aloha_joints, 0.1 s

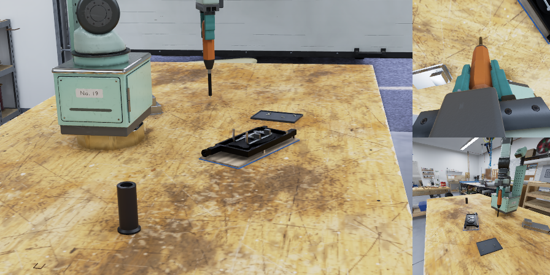R joints -21 10 18 131 -5 40 16, 265 169 287, 0 0 -100, 43 -90 0, 32. Camera 637 -1728 570, -19 94 -30, 98 19 -2
[-0.362, 0.167, 0.306, 2.284, -0.080, 0.702, 0.287, 0.34]

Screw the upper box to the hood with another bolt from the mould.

[-0.460, 0.132, 0.365, 2.326, -0.067, 0.697, 0.417, 0.00]
